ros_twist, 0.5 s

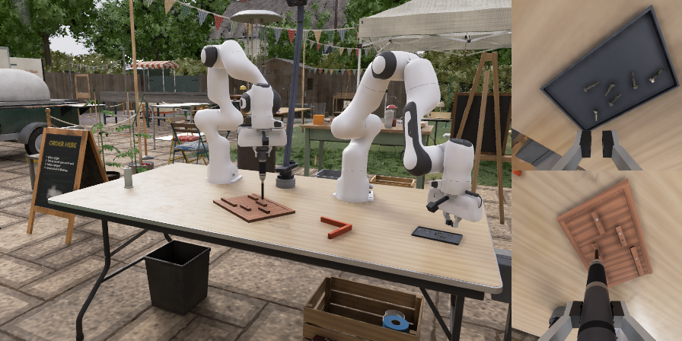R 371 45 232, 0 1 -100, 55 -84 -1, 30. L 372 770 50, 0 0 -100, -68 -73 0, 12. Camera 1811 738 511, -87 -44 -21, -45 89 0

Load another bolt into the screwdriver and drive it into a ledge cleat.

right_twist: {linear: {x: 0.000, y: -0.001, z: -0.031}, angular: {x: 0.00, y: 0.00, z: 0.00}}
right_gripper: {position: 0.000}
left_twist: {linear: {x: 0.000, y: 0.000, z: 0.000}, angular: {x: 0.00, y: 0.00, z: 0.00}}
left_gripper: {position: 0.012}
